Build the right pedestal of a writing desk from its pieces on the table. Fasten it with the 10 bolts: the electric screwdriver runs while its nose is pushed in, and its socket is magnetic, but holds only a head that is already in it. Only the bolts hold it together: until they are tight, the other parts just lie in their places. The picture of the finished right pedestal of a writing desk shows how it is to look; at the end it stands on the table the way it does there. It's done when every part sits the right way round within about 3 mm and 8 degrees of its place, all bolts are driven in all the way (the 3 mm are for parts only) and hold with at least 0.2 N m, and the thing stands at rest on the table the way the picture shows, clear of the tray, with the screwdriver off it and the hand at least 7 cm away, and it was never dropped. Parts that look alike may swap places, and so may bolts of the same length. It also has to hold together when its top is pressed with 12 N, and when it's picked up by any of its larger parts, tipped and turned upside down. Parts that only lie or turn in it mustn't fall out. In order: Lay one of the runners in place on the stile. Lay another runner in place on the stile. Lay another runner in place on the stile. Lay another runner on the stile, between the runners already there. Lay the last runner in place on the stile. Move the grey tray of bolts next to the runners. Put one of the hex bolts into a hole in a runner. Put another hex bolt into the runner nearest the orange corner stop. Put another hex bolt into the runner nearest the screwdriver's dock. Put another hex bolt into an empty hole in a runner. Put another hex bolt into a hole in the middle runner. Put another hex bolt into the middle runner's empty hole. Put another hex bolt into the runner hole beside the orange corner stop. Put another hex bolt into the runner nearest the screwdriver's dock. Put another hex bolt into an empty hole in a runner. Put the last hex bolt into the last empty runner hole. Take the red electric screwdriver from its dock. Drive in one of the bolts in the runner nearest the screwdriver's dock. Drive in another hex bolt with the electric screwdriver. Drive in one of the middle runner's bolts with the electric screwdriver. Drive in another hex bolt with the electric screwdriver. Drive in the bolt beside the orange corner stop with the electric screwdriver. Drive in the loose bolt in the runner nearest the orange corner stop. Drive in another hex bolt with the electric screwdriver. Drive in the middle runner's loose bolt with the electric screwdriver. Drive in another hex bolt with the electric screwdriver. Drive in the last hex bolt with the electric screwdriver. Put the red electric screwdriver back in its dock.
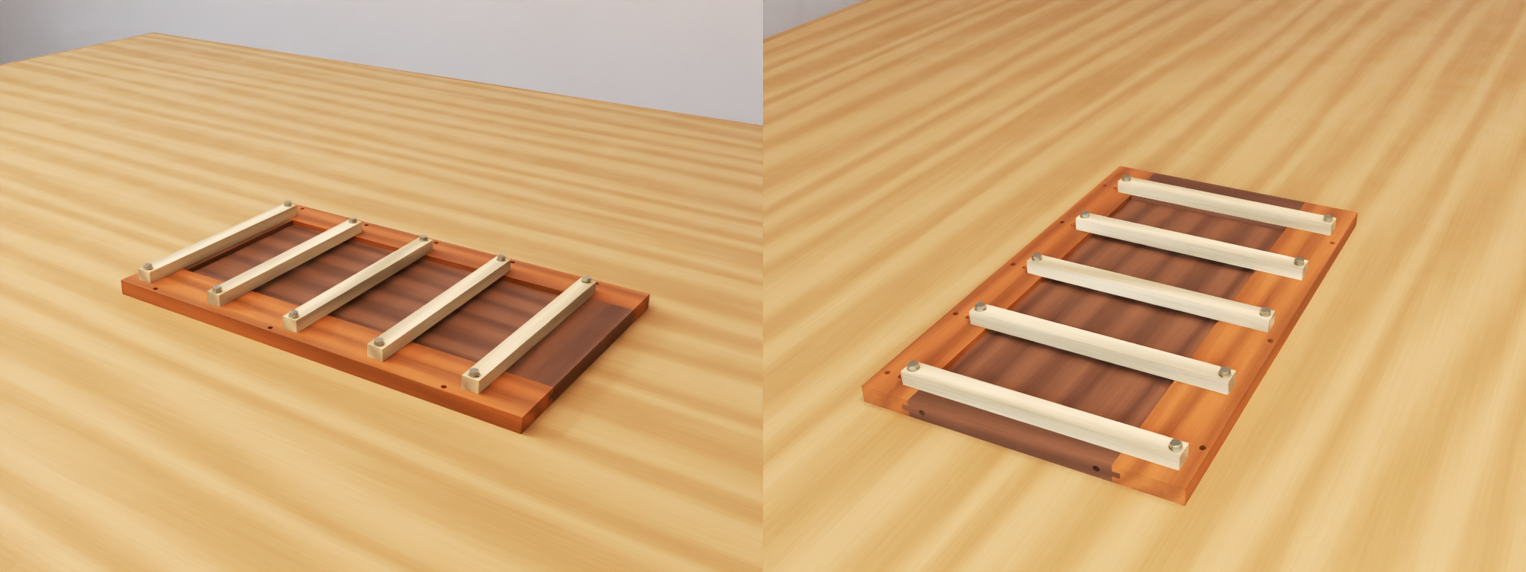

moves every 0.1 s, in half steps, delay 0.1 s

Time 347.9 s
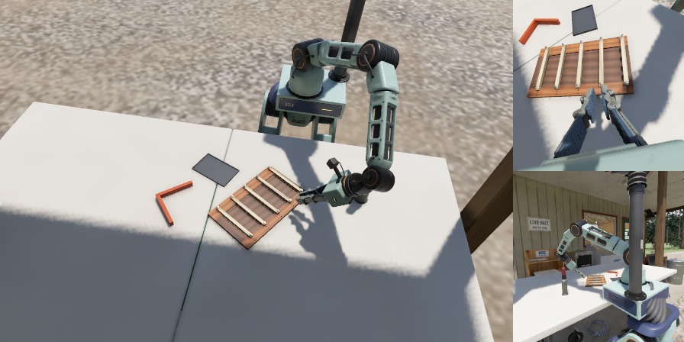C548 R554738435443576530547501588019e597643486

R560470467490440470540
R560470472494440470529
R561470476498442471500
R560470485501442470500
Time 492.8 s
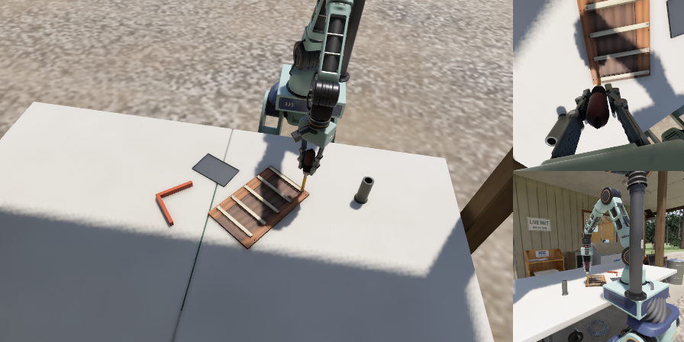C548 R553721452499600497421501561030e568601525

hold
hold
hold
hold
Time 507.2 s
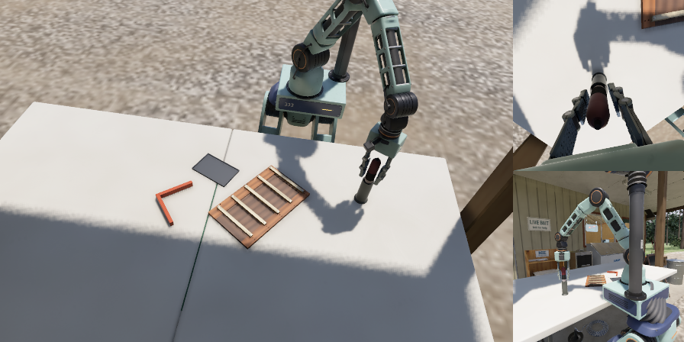C548 R606725448499600497421501561049e587607521

hold
hold
hold
R500492500
R500484500
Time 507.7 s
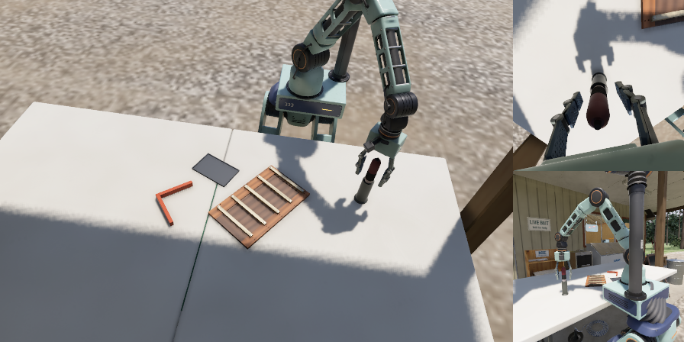C548 R606725448499600497421501562070e587607520

R498466499
R498446499
R500426500
R502412501
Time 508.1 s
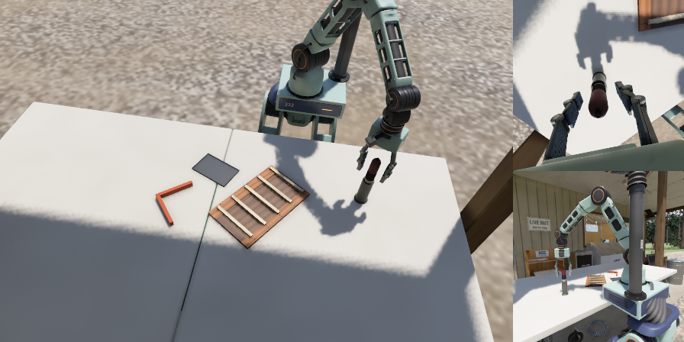C548 R605718448499600497421501561070e585605523

R502416501
R500424500
R500442500
R500464500
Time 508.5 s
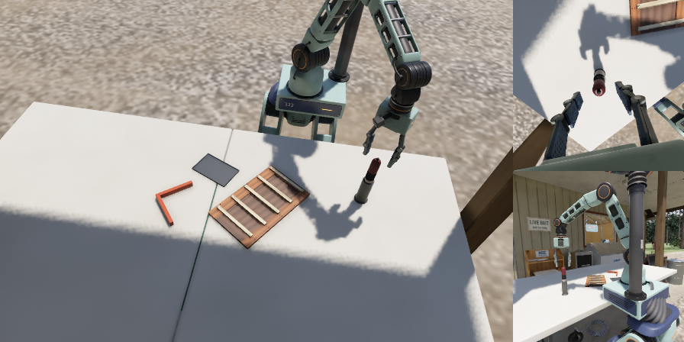C548 R606700449499600497421502561070e581601529

R500482500
hold
hold
hold
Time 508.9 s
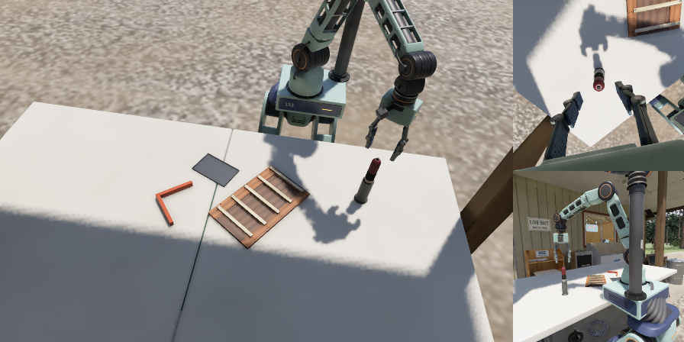C548 R606695449499600497421501561070e580601530

hold
hold
hold
hold
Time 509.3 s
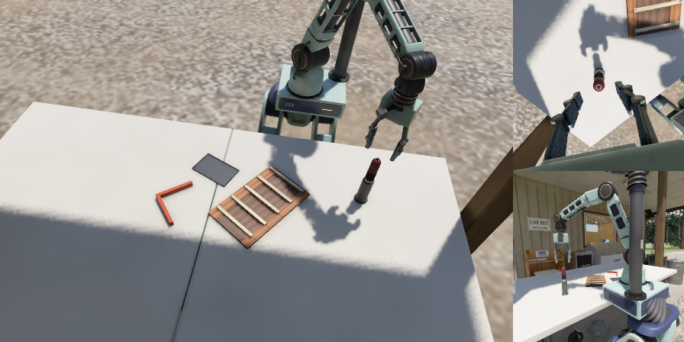C548 R606695449499600497421501561070e580601530

hold
hold
hold
hold
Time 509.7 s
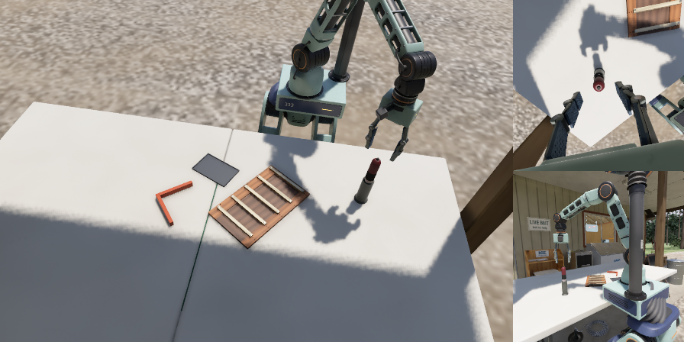C548 R606695449499600497421501561070e580601530

done
